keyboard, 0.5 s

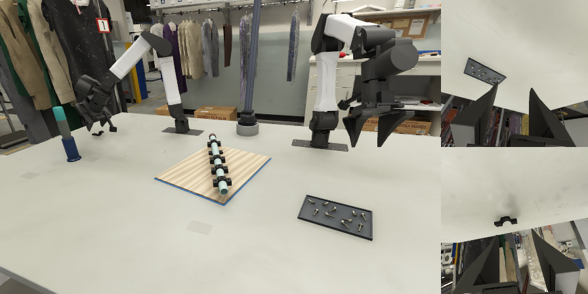R -578 329 1016, -65 67 36, -48 1 -88, 63. L 365 255 563, -3 91 -42, 100 0 -6, 61. Camera 381, -2 41 91, 100 4 0

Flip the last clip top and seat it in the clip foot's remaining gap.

R> a6 f11 w21 e3 j1
